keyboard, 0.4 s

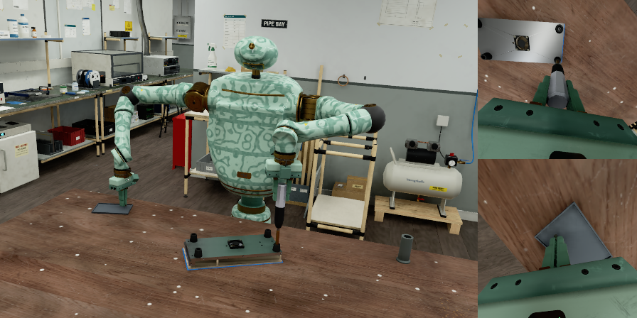R -446 731 1707, 0 100 0, -46 0 -89, 2. L 165 522 1333, 0 100 0, 100 0 6, 29. Base. Camera 1515, 2 29 96, 100 -5 0

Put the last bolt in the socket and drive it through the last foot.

R> d30 r42 s22 k2 l5 x2 L> a5 r27 w2 e1 x10
